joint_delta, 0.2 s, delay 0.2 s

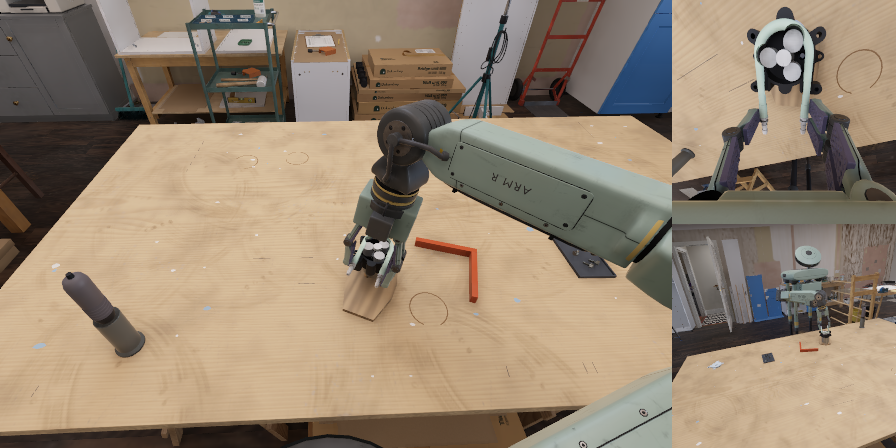R joints 80 107 -80 121 -63 84 67, 602 -74 118, -2 16 -99, -43 -89 -14, 61. Torso joints 579. Base. Camera 239 -3 554, 73 -3 -68, -4 -100 0

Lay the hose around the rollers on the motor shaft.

R501499498508498496505491 B500500500
